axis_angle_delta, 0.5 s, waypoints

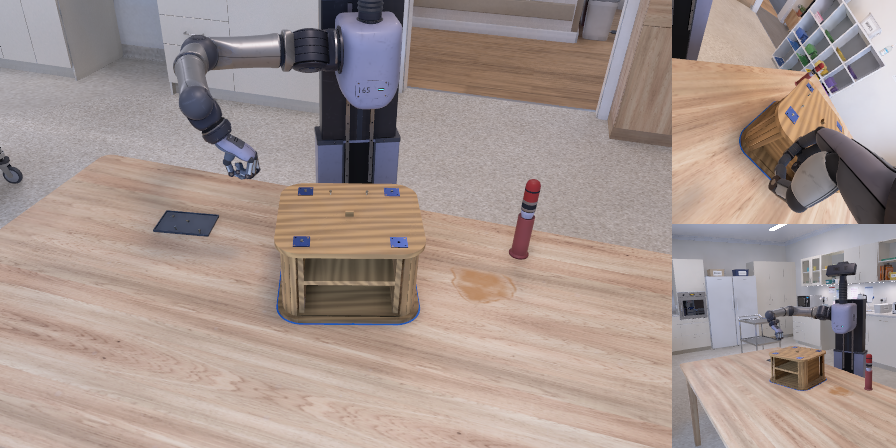R 426 -344 222, 0 -10 -99, 18 98 -10, 0, tips 15 34 90, 16 46 91, 6 36 59, -8 34 53. Base. Camera 1640 -278 912, -82 10 -56, 11 99 1

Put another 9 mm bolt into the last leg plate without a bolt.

position: 13.1 15.8 0.2; rotation: 0.16 -0.06 -0.99 18.9; thumb: 0.0 0.1 0.0; index: 0.0 -0.1 0.0; middle: 0.0 0.0 -0.1; ring: 0.0 0.0 0.0
base: 0.0 0.0 0.0
